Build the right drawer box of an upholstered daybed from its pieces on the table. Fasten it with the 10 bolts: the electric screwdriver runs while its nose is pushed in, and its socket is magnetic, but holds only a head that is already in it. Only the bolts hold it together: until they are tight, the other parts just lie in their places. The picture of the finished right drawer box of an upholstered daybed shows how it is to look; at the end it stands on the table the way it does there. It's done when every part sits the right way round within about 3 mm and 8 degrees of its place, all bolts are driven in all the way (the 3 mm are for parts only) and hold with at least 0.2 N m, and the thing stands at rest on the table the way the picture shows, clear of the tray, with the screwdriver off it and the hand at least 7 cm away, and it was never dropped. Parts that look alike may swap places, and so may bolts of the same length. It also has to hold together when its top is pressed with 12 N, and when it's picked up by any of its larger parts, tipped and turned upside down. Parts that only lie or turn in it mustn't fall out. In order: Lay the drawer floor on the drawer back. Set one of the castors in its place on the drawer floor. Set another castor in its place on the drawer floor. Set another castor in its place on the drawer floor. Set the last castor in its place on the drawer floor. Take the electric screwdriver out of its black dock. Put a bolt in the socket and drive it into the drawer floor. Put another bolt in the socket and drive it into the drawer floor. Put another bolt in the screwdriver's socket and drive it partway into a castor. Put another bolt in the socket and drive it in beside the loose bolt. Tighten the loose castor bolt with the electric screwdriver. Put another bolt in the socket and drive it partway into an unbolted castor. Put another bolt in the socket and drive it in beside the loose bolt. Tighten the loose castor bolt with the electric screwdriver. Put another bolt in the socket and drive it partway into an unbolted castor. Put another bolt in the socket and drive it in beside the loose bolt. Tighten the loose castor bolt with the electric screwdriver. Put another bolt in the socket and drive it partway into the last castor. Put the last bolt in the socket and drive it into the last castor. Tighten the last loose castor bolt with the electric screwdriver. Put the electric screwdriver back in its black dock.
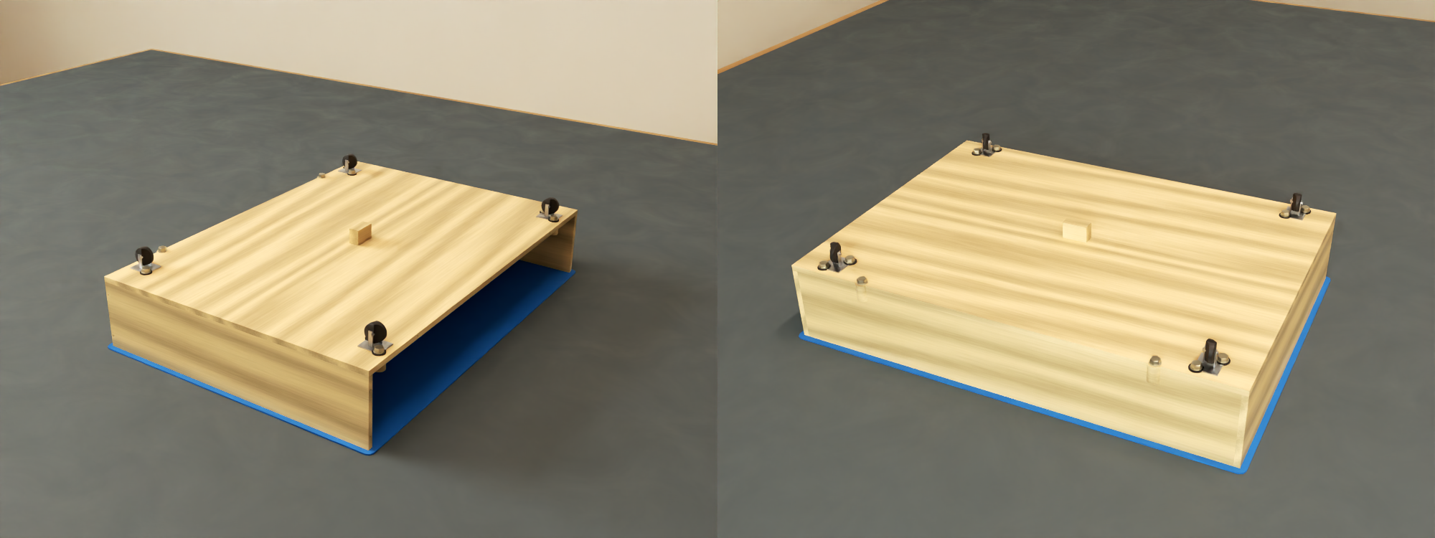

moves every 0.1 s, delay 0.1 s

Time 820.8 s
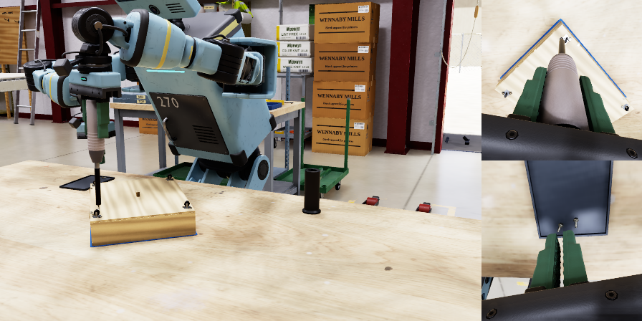C512 R385588628505600501404505527005e324520677 L425543496496600502422495562033e488506540

R495513513513510500500
R497515509508506500500
R499515504503503500500
R499509500
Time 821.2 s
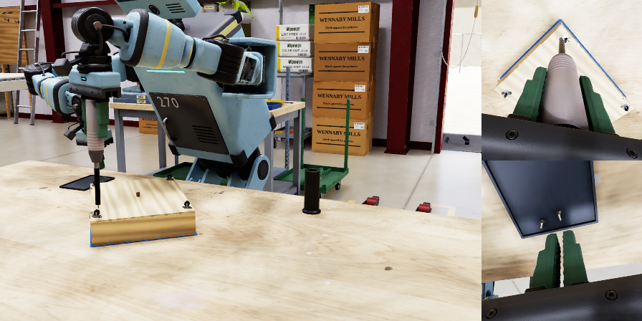C512 R384594633506599516408500539005e324523676 L425543496496600502422495562033e488506540

hold
hold
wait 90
L501502501
L502505502
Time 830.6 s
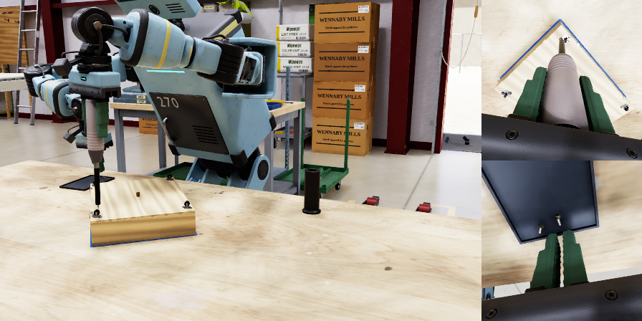C512 R384596633506599516408500539005e325524676 L425543496496600502422495562033e488506540

L503507501
L502507501
R500503500 L501505501
R499506498 L499503501
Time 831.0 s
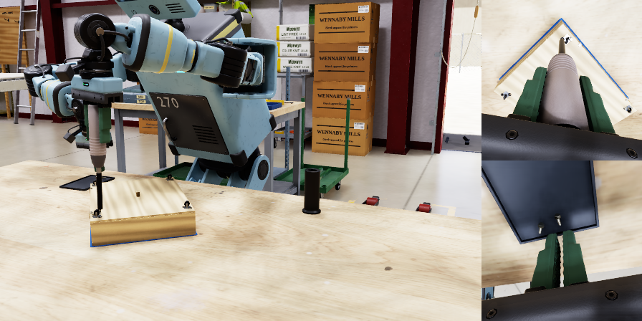C512 R384596633506599516408500539005e325524676 L426546497496600502422495562033e490508539

R498508498
R499509498 L499501501
R500508499
R500506500 L500501500
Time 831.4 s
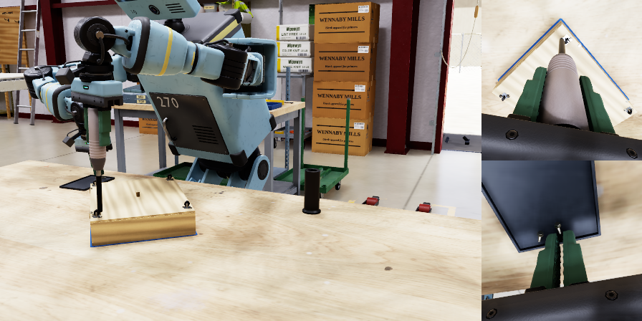C512 R383599632506599516408500539005e325526676 L425547497496600502422495562033e490509539

R500503501
hold
hold
R500502501500500500494
hold
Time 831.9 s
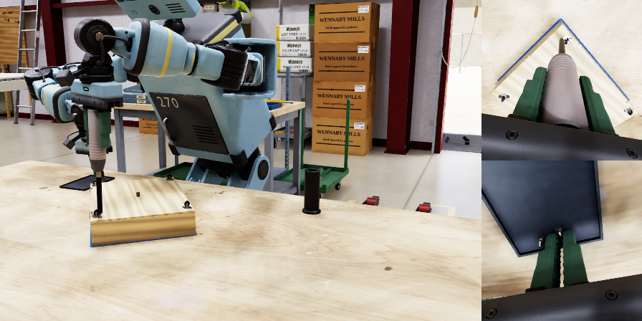C512 R383600632506599516408500539005e325527676 L425548497496600502422495562033e490509539

hold
hold
hold
hold
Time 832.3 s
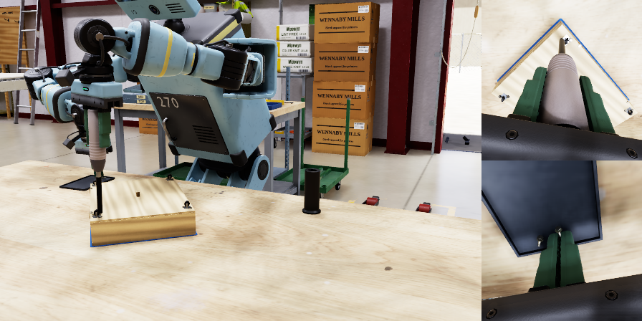C512 R383600632506599516408499539001e325527676 L425548497496600502422495562033e490509539

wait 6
L500500500
L500501500
L500502500
L500502500
hold
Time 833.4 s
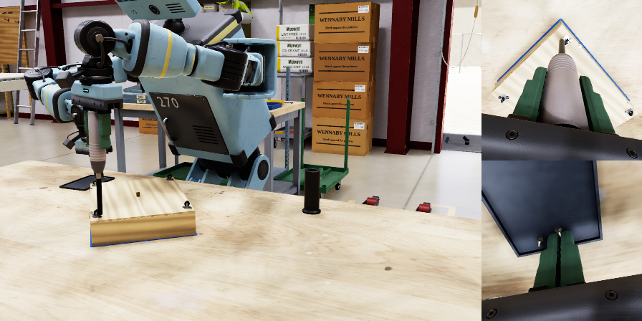C512 R383600632506599516408499539001e325527676 L425549497495600502422495562033e490510539

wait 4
L500500500
L500498500
L500497500
L499497500
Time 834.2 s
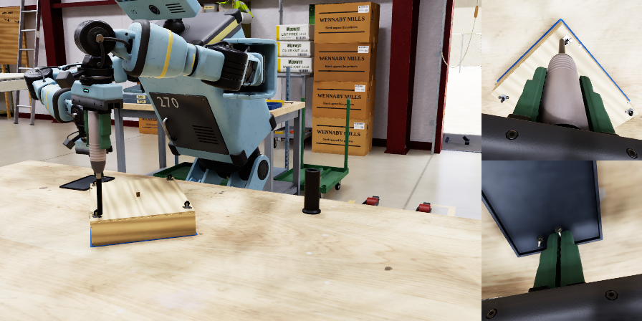C512 R383600632506599516408499539001e325527676 L425549497496600502422495562033e490510539

L499499500
L499501500
hold
L500500500
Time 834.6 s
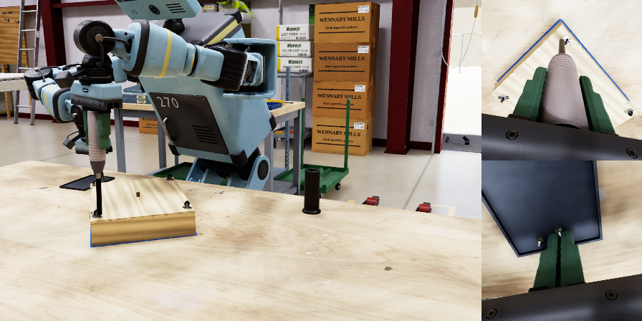C512 R383600632506599516408499539001e325527676 L425549497496600502422495562033e490510539

hold
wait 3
R501501500
R501495500 L499501500500500499500
R501488498498498500500 L498503500
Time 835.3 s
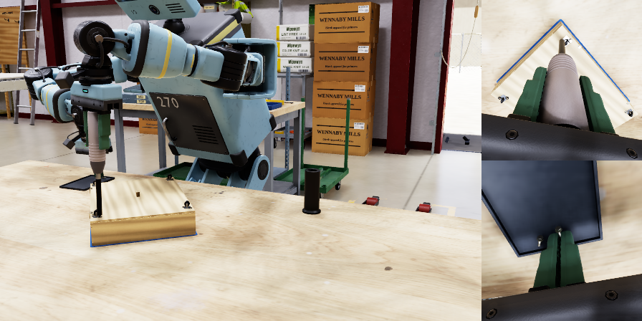C512 R383600632506599516408499539001e325527675 L425549497496600502422496562033e490510539

R502480494494495500500 L499505501500500499500
R505476490491492500500 L499507500
R506479486489489501500 L500506500
R507487484487488501500
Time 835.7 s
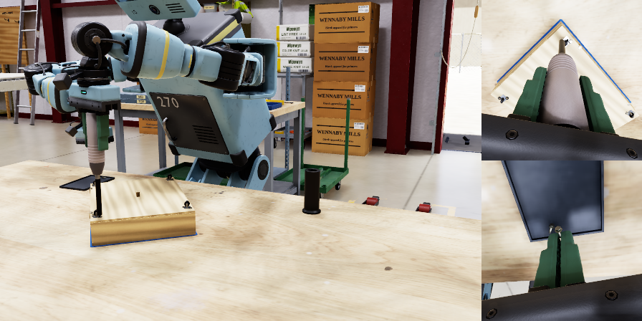C512 R385591629505600506405503530001e324523676 L424550497497600501422497562033e488510539

R507492483486488500500
R506494483486488500500
R506495483486488501500
R507495484486488501500
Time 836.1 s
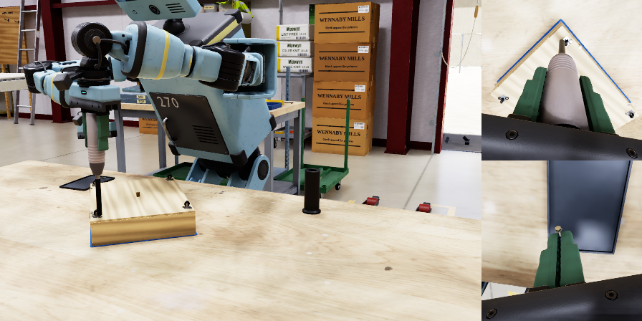C512 R388587622504599486401506511001e324522676 L424550497497600501422497562033e488510539

R507494484486487500500e499498504
R507494484486487500500
R507494485486488500500
R507494485486488500500
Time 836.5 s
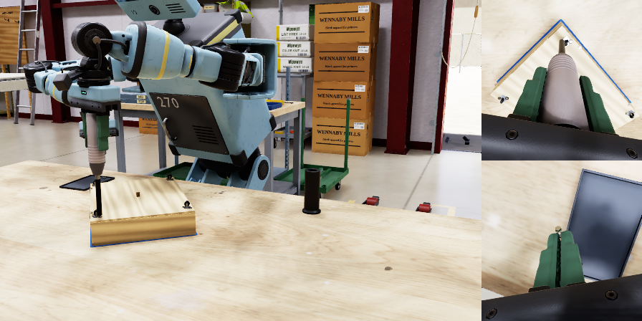C512 R391585615508594466401505490001e324522677 L424550497497600501422497562033e488510539

R508494485486488501500
R508494485486488501500
R509494485487488500500
R509493485487488500500
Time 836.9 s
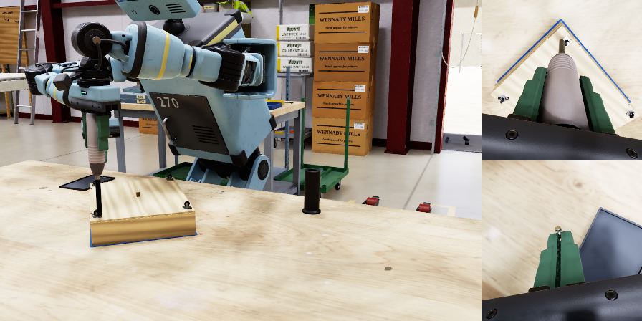C512 R395582608515585449404500471001e323524680 L424550497497600501422497562033e488510539

R508493484486487500500
R508493485486487500500
R509493486486488500500
R509493485486488500500
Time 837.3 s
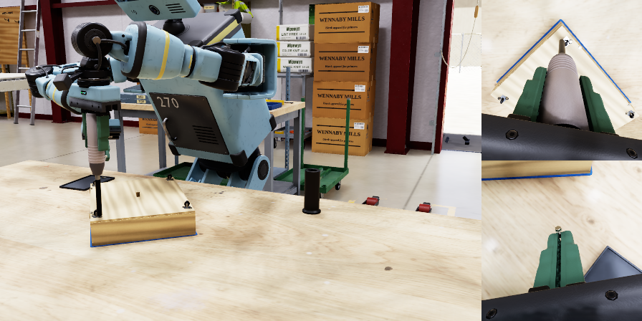C512 R399578602526573437412491454001e323526682 L424550497497600501422497562033e488510539

R508493485486488501500
R508493487487488501500
R507494490489490500500
R506495492491493500500
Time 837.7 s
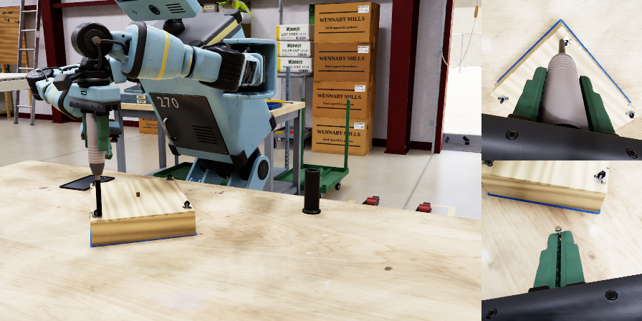C512 R402575596537560429422479441001e323528684 L424550497497600501422497562033e488510539

R503497495495496500500
L500503500
L500501500
L500499500
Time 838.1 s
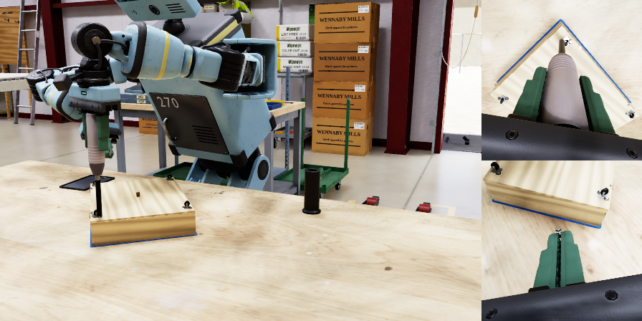C512 R404574594541555427425476439001e324529684 L424550497497600501422497562033e488510539

hold
hold
hold
hold
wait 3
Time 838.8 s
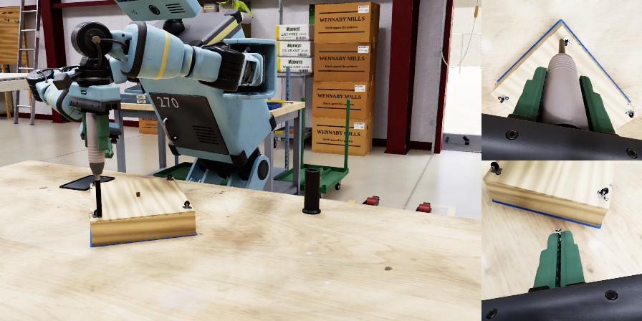C512 R403574594541555427425476439001e324529684 L424549497497600501422497562033e488510539

hold
hold
hold
hold
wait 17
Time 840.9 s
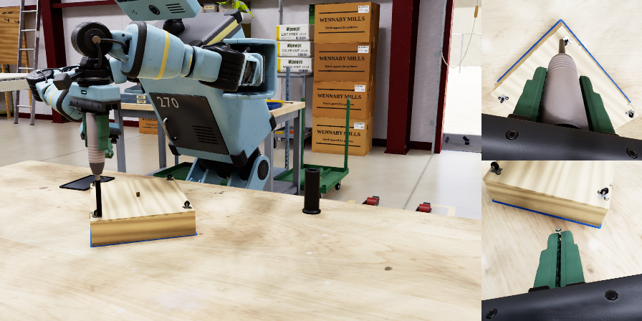C512 R404574594541555427425476439001e324529684 L424549497497600501422497562033e488510539

hold
hold
hold
hold
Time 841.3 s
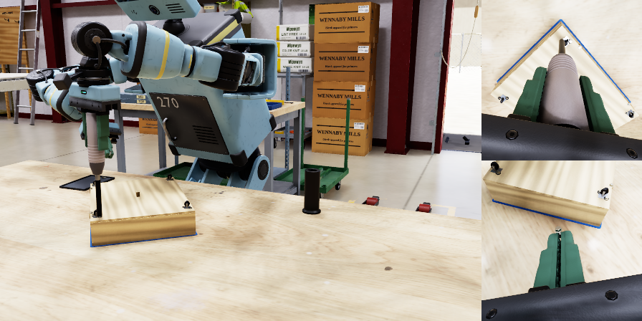C512 R404574594541555427425476439001e324529684 L424549497497600501422497562033e488510539

hold
hold
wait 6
L501502499501500501500
L503504498502500502500
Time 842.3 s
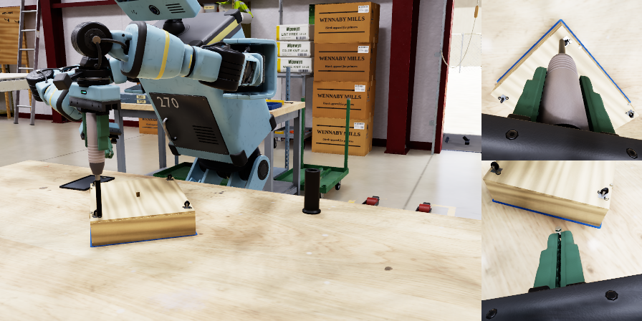C512 R403574594541555427425476439001e324529684 L424549497497600501422497562033e488510539

L503505498502500503500
L501505499
hold
L499504500
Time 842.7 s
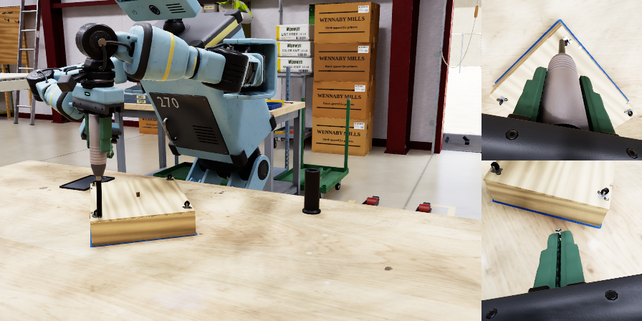C512 R404574594541555427425476439001e324529684 L425550497494600503422493562033e490511539

hold
hold
hold
hold
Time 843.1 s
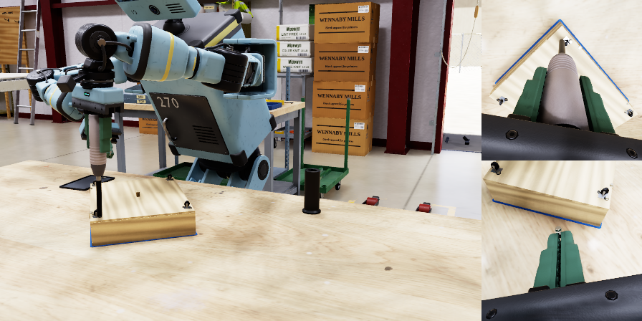C512 R404574594541555427425476439001e324529684 L425550497494600503422493562033e490511539

hold
hold
hold
hold
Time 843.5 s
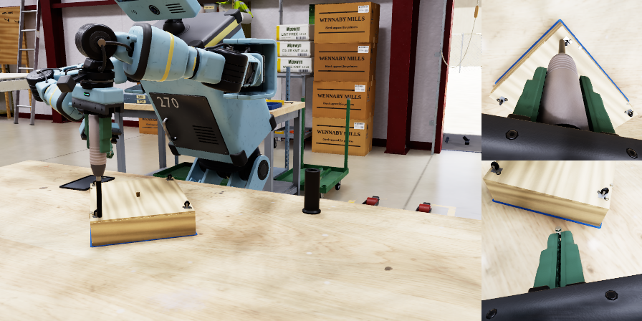C512 R404574594541555427425476439001e324529684 L425550497494600503422493562033e490511539

hold
hold
hold
hold
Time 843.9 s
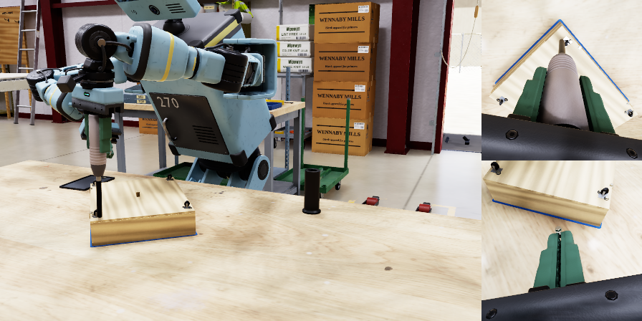C512 R404574594541555427425476439001e324529684 L425550497494600503422493562033e490511539

hold
hold
hold
hold
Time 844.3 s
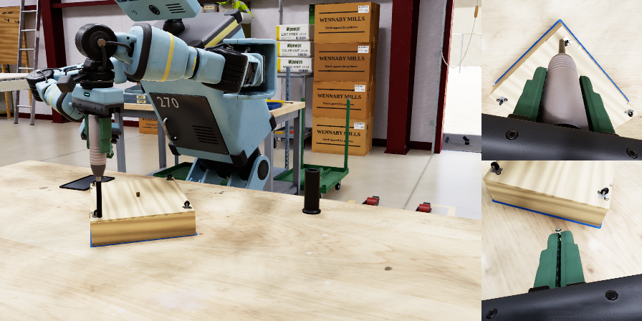C512 R404574594541555427425476439001e324529684 L425550497494600503422493562033e490511539

hold
hold
hold
hold
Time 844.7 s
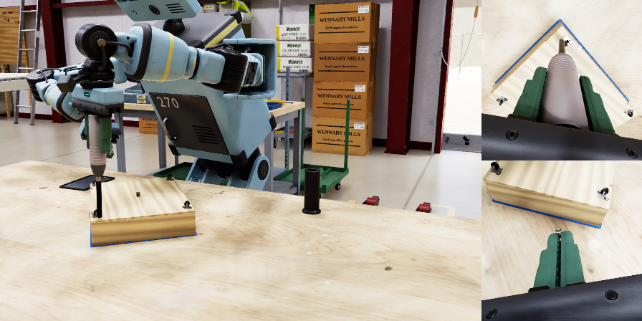C512 R404574594541555427425476439001e324529684 L425550497494600503422493562033e490511539

hold
L499502500
L500500500
L499498498501500499500
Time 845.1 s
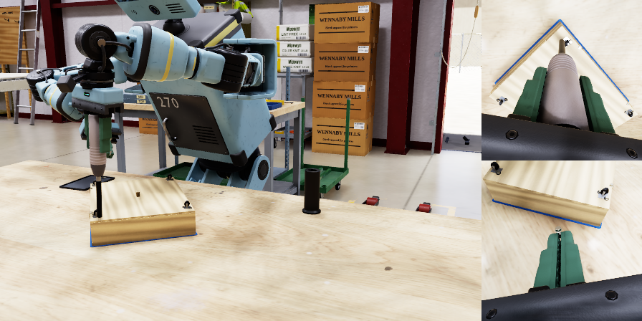C512 R404574594541555427425476439001e324529684 L425550497494600503422493562033e490511539

L497499496503500498500
L498499499501501499500
L504498506495500503500
hold
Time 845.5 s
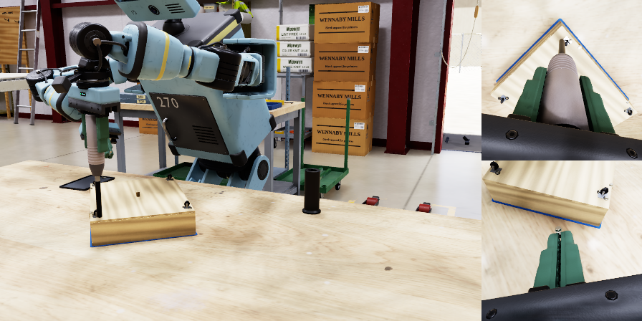C512 R403574594541555428425476439001e324529684 L425550496496600504422494562033e487510540

L499497496503500499500
L496496495
L501496504497500501500
L504495505
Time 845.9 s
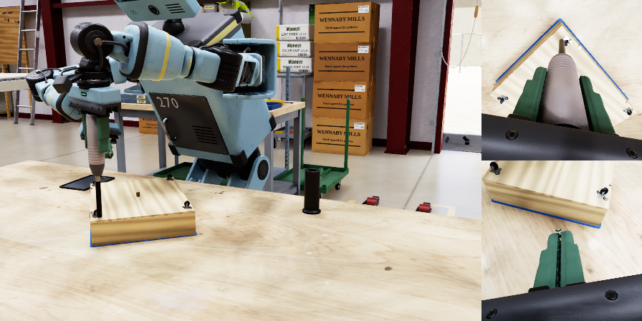C512 R403574594541555428425476439001e324529684 L425550496496600505422494562033e487510540

L500494497502500499500
L495496495504500496500
L496498501500500500500
L503496503
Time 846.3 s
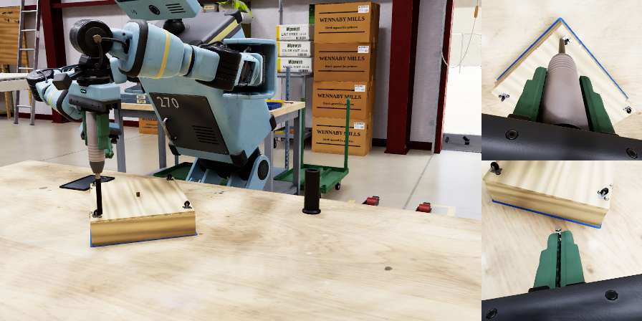C512 R403574594541555427425476439001e324529684 L424548496496600505422494562033e486509540

L504491502499500503500
L502487500e503491500
L500484500
L495482503499500498500
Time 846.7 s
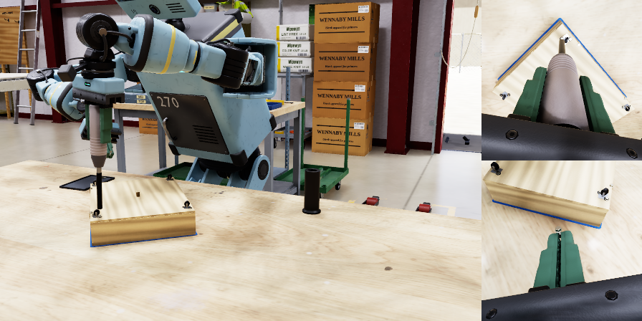C512 R403574594541555427425476439001e324529684 L426544496494600503422493562033e490508539

L487482508497500495500
L482487511495500494500
L481500511495500494500
L487508507497500496500
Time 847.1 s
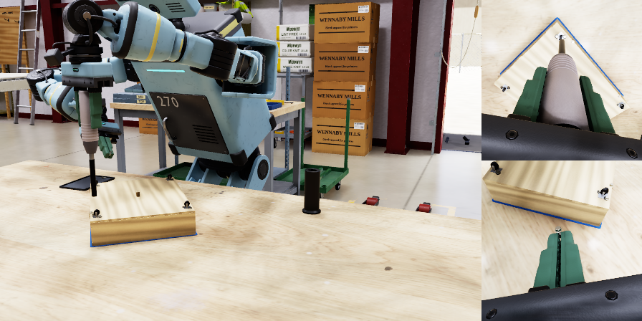C512 R403574594541555427425476439001e324529684 L420539500500600498422502562033e484504541

L495509502
L500506500
hold
hold
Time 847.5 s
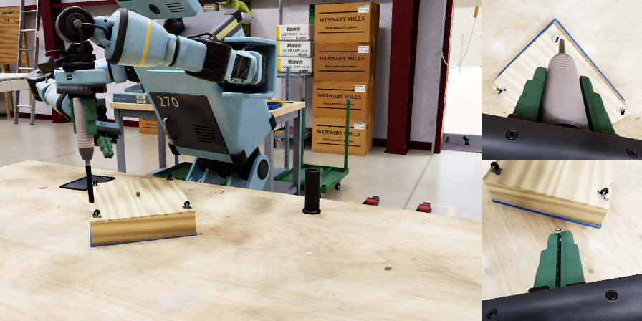C512 R404574594541555428425476439001e324529684 L418543501503600496422505562033e481505542

hold
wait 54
L500502501499500499500
L499507502
L499510501
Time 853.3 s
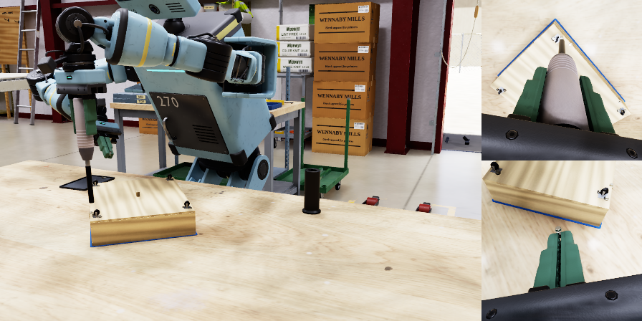C512 R403574594541555428425476439001e324529684 L418543501503600496422505562033e481505542

L500509500
L501507500
L501505500
L501503500
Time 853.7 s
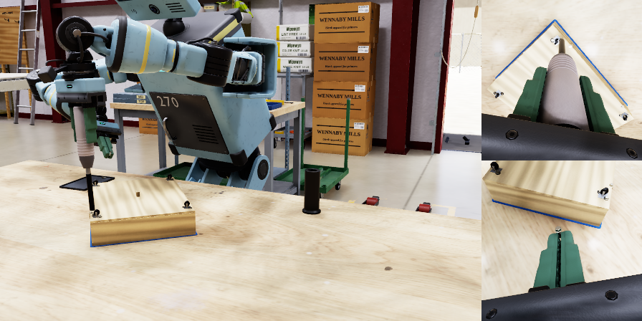C512 R403574594541555428425476439001e324529684 L418547501504600496422506562033e481508541

L500502500
L500501500
L500501500
L500501500
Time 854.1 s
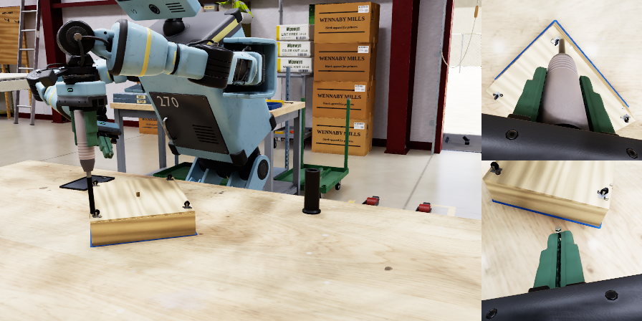C512 R403574594541555428425476439001e324529684 L418549501504600496422506562033e482509541

hold
hold
hold
hold
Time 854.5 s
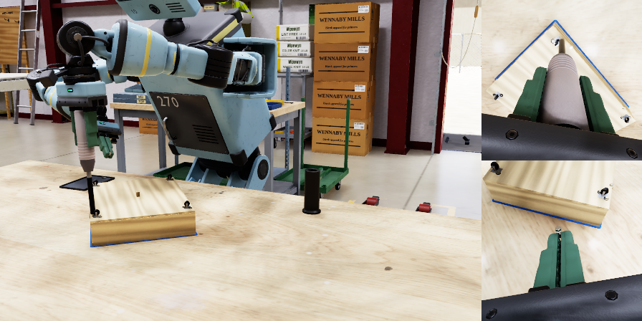C512 R403574594541555427425476439001e324529684 L418549501504600495422506562033e482509541

hold
L500501500
L500503500
L500505500
L500506500
